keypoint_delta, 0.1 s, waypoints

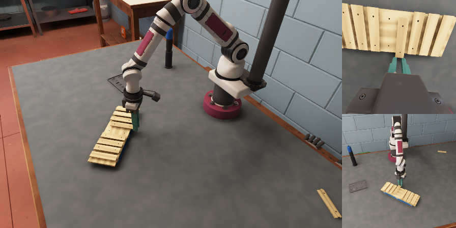R -112 646 664, 0 100 0, 17 0 98, 12. Camera 685, 3 66 75, 100 -4 0

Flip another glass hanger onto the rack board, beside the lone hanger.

R493500502502500500503500500
